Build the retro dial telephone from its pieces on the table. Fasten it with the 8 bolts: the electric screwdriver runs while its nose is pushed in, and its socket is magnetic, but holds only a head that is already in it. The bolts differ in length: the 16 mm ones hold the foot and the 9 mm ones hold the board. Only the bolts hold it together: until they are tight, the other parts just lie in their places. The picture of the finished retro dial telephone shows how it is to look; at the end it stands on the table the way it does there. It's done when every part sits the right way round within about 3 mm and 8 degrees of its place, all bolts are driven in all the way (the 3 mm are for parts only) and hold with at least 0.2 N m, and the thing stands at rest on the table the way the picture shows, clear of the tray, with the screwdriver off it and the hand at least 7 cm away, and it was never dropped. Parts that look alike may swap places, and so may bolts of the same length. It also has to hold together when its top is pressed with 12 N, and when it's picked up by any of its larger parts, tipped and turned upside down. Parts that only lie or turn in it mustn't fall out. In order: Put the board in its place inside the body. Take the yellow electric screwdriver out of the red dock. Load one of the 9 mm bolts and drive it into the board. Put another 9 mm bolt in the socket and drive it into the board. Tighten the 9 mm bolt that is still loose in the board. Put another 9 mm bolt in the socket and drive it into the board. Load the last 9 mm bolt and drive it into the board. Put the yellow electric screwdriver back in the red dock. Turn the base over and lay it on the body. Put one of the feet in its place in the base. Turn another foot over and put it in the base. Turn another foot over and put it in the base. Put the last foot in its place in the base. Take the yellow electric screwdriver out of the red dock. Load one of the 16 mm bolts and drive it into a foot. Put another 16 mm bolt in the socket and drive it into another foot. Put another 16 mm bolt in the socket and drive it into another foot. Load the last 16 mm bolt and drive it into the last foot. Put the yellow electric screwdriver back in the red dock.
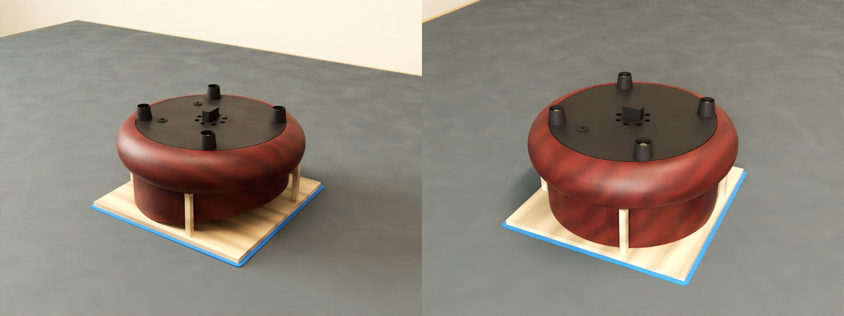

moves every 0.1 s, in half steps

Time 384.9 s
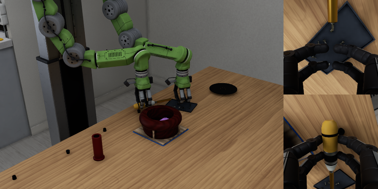C525 R496698656504600494467506594022t519480645i518518645m482519645r482481645e417632658 L545706671500600500474500596004t518510631i518490630m482490631r482510631e481632713

R497458488481478494500 L507490494499514497500m500505500
R503458488478474495500 L516490488497526492500t500496500i500505500m500505500r500495500
R508460488476474494500 L526492481496540489500t500499499i500503499m500504498r500497498
R512460488476474494500 L536498474498554486500t500495496i500508495m500508495r500492495
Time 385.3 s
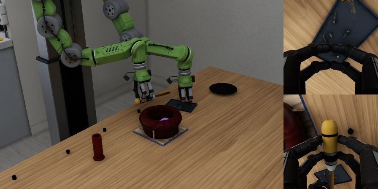C525 R498689652511597479450523584022t519480645i518518645m482519645r482481645e414633659 L551704668506600497498503600000t518506631i518493631m482494631r482506631e483631712

R512460483476476496500 L540504470498562484500t500492494i500512492m500513491r500487491
R511462481473476497500 L537506471498560484500t500491494i500513491m500514491r500486491
R511462481473476497500 L534504473498552484500
R513462482475476498500 L523504482499538487500
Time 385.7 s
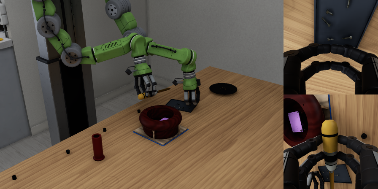C525 R501681648518591463437539567022t519480645i518518645m482519645r482481645e414633661 L559706661515599492540501592000t518505630i518494630m482494630r482506630e487630709

R513462480474476499500 L514502489500526491500
R512462479473476501500
R512464479471478500500 L500498500
R510466478471478500500 L497498501501500498500
